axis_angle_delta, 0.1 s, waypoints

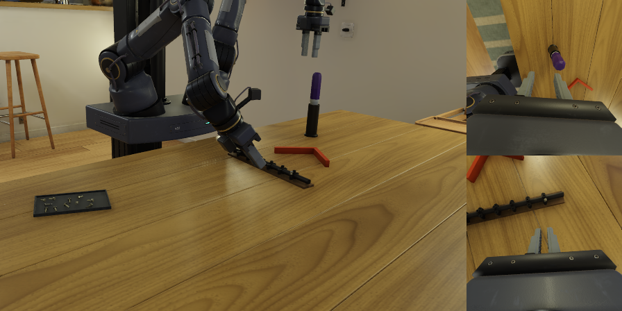R 609 -185 63, 21 59 -78, 95 -31 2, 11. L 372 338 283, -1 -1 -100, 98 -18 -1, 38. Base. Camera 1264 -976 397, -65 70 -30, 72 69 5

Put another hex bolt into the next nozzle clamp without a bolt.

right position: -1.5 -3.5 0.1; rotation: -0.73 0.34 -0.60 9.3
left position: 0.0 0.0 0.0
base: 0.0 0.1 0.0
